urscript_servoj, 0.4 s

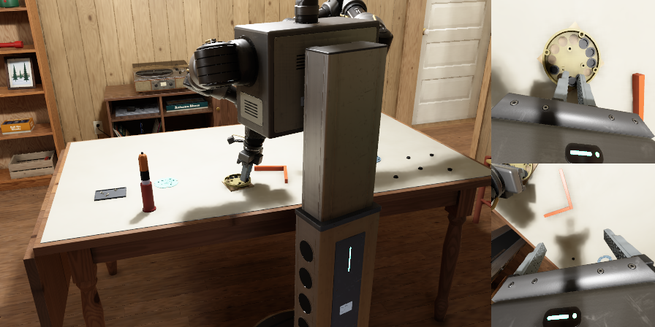R joints 109 32 -114 126 -70 5 -53, 430 -220 1032, 0 0 -100, 82 -57 0, 110. L joints 76 -12 -124 91 -71 -25 49, 408 7 796, 23 13 -96, 52 -85 1, 18. Torso joints 813. Base. Camera -957 744 1509, 81 -44 -39, -49 -87 -3
servoj([1.9040, 0.5598, -1.9953, 2.2027, -1.2137, 0.0880, -0.9303]) # right
rq_move(0) # right
servoj([1.3219, -0.2109, -2.1563, 1.5841, -1.2408, -0.4383, 0.8468]) # left
rq_move(214) # left
set_torso([0.813])
set_base([0.000, 0.000, 0.0000])

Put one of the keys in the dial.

servoj([1.3152, -0.2101, -2.1607, 1.5799, -1.2361, -0.4440, 0.8429]) # left
rq_move(228) # left
set_base([0.000, 0.000, 0.0002])
